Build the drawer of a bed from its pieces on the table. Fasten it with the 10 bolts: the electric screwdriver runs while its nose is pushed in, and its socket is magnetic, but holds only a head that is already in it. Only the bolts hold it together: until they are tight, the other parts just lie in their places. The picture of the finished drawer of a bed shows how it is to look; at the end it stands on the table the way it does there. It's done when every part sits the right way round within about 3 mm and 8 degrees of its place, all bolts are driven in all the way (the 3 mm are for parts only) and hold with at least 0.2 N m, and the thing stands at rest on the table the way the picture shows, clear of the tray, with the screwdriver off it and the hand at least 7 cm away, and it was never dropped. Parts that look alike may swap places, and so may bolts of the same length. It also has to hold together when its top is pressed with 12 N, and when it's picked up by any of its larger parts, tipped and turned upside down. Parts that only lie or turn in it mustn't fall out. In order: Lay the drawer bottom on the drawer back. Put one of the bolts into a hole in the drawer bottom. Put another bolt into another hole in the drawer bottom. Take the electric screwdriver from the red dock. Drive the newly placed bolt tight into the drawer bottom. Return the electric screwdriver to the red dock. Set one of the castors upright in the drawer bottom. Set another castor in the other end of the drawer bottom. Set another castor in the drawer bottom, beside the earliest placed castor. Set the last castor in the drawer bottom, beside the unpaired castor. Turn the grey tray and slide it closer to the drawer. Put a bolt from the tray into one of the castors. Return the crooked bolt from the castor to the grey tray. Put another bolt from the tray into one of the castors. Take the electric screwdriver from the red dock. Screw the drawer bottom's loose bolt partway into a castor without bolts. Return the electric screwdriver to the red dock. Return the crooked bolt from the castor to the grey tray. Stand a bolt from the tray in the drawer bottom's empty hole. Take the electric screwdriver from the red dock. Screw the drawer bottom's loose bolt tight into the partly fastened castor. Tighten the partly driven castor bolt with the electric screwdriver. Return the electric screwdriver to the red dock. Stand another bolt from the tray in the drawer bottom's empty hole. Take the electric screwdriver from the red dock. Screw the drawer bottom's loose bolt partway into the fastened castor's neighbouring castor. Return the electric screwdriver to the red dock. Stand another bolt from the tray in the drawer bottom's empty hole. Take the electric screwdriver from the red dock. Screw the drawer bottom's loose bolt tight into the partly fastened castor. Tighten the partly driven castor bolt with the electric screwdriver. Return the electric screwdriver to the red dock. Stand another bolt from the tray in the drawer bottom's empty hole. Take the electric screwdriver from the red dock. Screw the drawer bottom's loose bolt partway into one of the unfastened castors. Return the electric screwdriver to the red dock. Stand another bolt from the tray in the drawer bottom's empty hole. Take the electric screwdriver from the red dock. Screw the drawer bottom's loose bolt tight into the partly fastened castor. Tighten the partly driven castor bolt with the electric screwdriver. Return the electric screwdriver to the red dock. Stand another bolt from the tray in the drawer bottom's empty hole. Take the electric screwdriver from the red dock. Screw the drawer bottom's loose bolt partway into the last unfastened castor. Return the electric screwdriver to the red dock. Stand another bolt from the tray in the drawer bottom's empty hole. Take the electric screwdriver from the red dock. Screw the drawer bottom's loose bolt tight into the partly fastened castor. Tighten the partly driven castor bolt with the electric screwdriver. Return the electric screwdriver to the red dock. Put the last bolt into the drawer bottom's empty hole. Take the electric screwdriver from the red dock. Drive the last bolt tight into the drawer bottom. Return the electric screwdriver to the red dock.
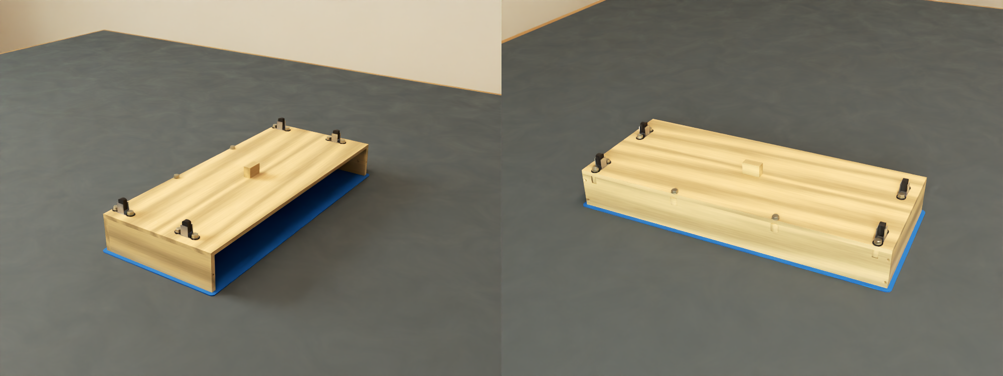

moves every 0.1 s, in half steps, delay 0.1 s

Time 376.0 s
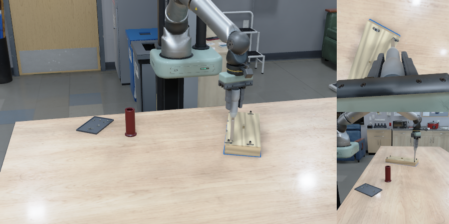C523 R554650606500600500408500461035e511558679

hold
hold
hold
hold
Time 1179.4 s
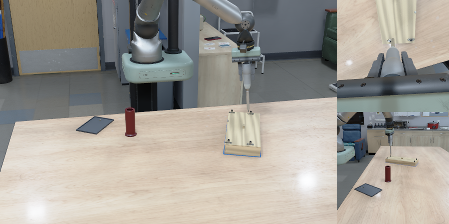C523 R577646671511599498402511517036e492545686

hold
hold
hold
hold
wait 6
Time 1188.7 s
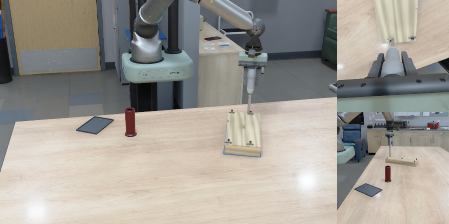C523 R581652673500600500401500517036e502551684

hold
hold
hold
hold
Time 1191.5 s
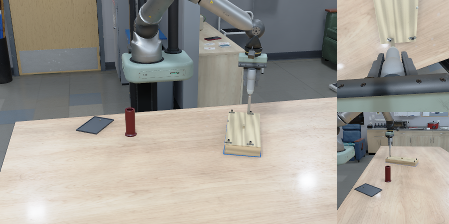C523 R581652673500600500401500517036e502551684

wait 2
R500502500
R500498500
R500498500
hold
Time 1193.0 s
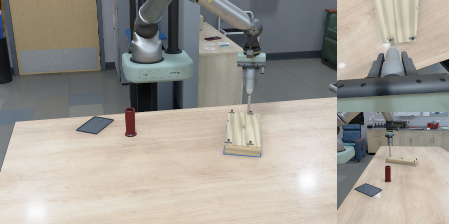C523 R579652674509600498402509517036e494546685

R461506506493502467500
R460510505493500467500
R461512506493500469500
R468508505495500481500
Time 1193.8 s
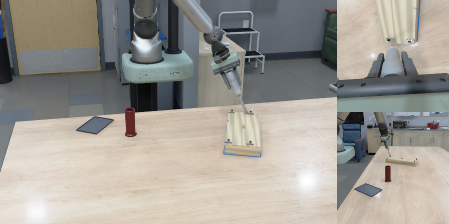C523 R567654676540591492410541516036e478538691

R512472498503500513500
R521472493502500519500
R531474490505500525500e533522480
R544478487506500529500
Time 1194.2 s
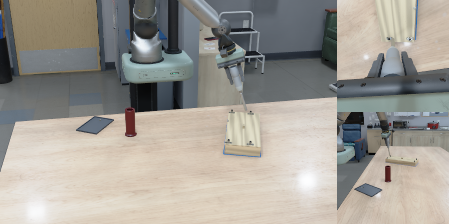C523 R570648675528596494406529517036e481540688

R553482482507500531500
R556488483505500532500
R550494482504500530500
R544500484505500525500
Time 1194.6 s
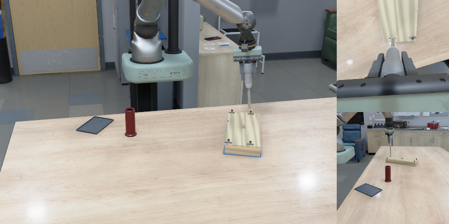C523 R581645671505600499402505518036e500550685

R537502488504500520500
R526506491501500514500
R518510493499500508500
R509506495
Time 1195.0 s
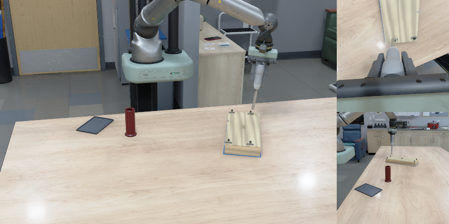C523 R588646669491600502402491518036e510556684

hold
R500498500500500500500
hold
hold
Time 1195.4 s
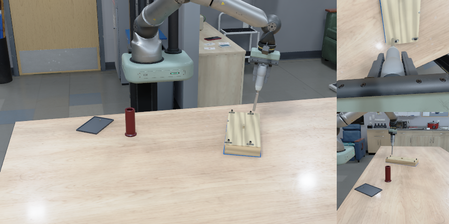C523 R589647668490599502402489518036e512558684

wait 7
R501502507
R503508516e500506497
R504510517
R503510513
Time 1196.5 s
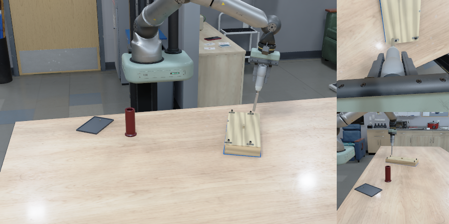C523 R590648671490599502402490518036e512559684

R501508507
R497508503
R497506500
R498506501
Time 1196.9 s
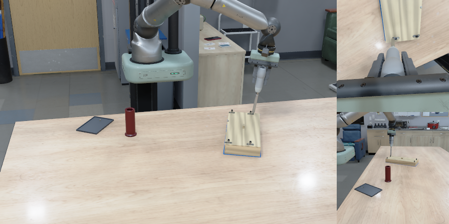C523 R589650672490599502402489518036e512559684

R501506502
R500506500
R500508500
R500510500
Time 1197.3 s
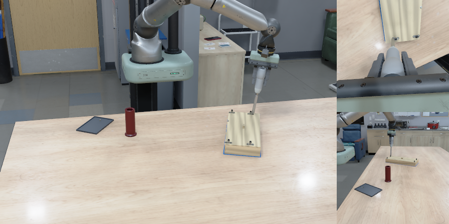C523 R590651672489599501402489518036e513559684

R500510500
R500510500
hold
R500508500
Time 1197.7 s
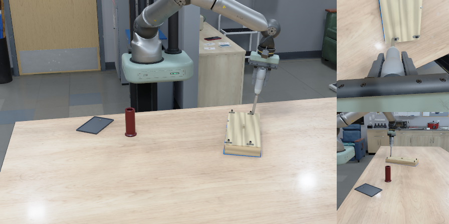C523 R589652672489599502402489518036e513560684

hold
hold
hold
hold
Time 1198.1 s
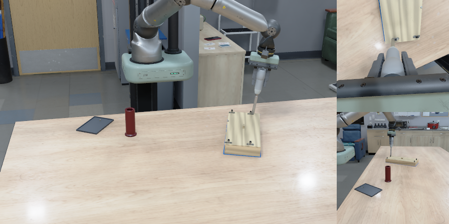C523 R589652672489599502402489518036e513560684

hold
R500508500
hold
hold
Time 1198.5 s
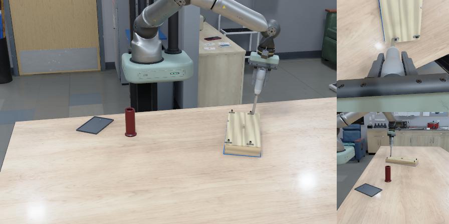C523 R589652672489599502402489518036e513560684

hold
hold
R500508500
hold
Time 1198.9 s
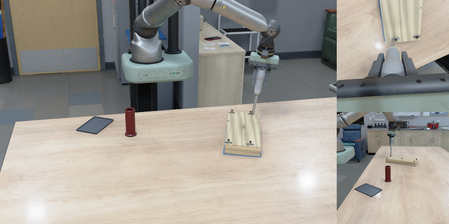C523 R589652672489599501402489518036e513560684

hold
hold
hold
R500508500
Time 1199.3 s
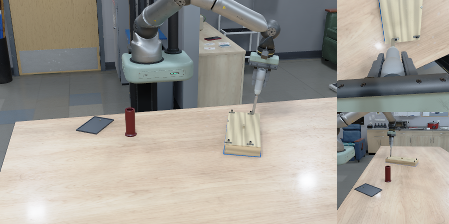C523 R589652672489599502402489518036e513560684

hold
hold
hold
R500508500
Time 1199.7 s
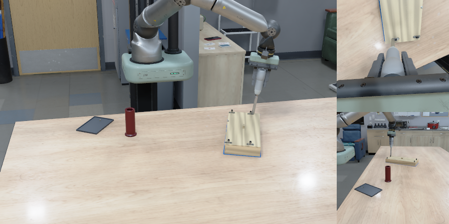C523 R589652672489599502402489517036e513560684

hold
hold
hold
hold
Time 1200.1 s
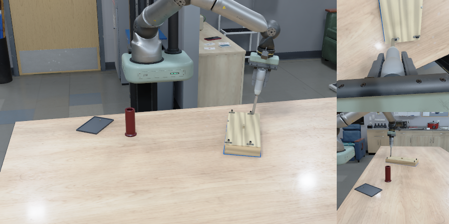C523 R589652672489599502402489518036e513560684

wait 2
R500504500
R499498498
R499498498
hold
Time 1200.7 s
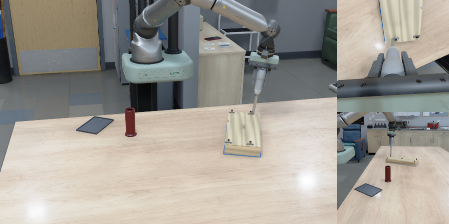C523 R589652672490599502402489518036e513559684

hold
hold
hold
hold
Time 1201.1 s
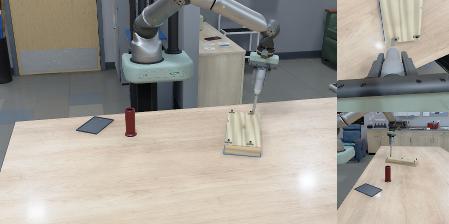C523 R589652672490599502402490518036e513559684

hold
hold
R504502507494500502500
R506502516485498504500
R518504522481498515500
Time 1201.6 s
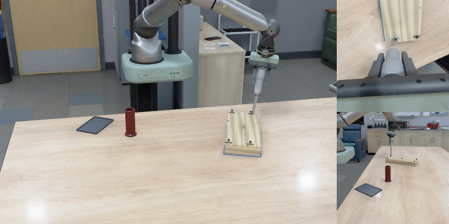C523 R590652673488599496402489518036e515558686

R531506519485500526500
R538510518485500533500
R535512518486500530500
R530510514489500522500
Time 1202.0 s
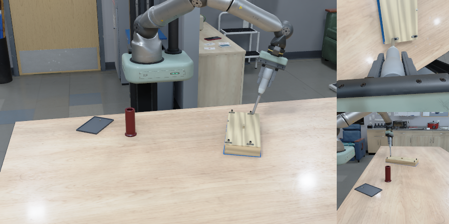C523 R597654677465592484407469520036e534566696

R520504509496500511500
R509496505502500499500
R497490500504500492500
R492484496505500488500e468478480
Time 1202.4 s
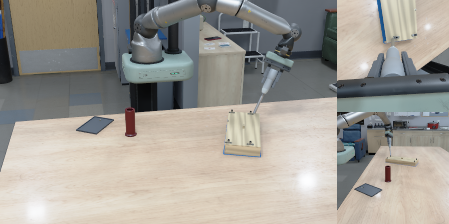C523 R599654678463591483408467520036e537568698

R491482495507500486500
R485480491507500486500
R481478492507500484500
R482478494509500482500
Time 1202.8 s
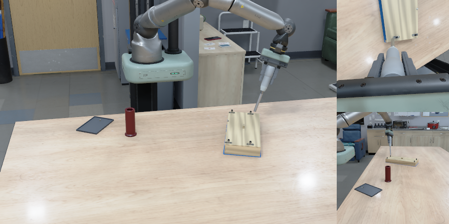C523 R596650677474596488405477519036e527561693

R481480492507500484500
R486484496505500488500
R490486498504500492500
R496490498502500496500
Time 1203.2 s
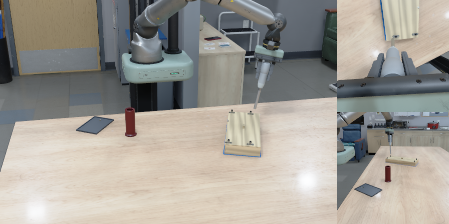C523 R593647676483598492403485518036e520557691

hold
hold
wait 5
R497496500
R487482497502502499500
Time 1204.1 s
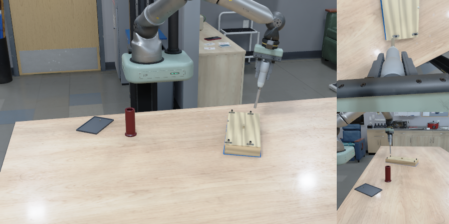C523 R593646676484598493403486518036e518555690

R472468494502504499500
R447464486502510499500e449464498
R424470480500518497500
R410476476500528497500
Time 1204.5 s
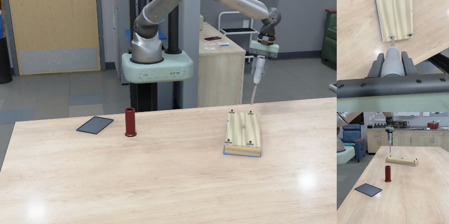C523 R584640674485599494404487523036e507547690

R404480475500534497500e423458504
R402484472500536497500
R399488472502536496500
R402488475502534496500
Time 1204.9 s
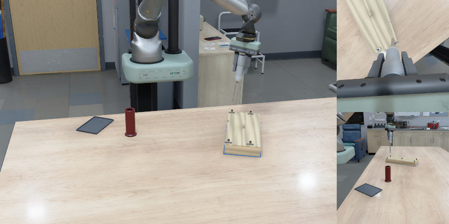C523 R563636667487599498412490547036e490538693

R402488475500534497500e431466526
R399488475500536497500
R397488476500534497500
R397488479500534497500e442470540
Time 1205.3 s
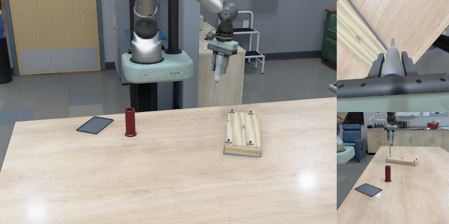C523 R541634662490600501428492569036e475530700

R397488482500536497500
R397488479497536497500
R397488479497534497500e456476541
R400490479499534498500
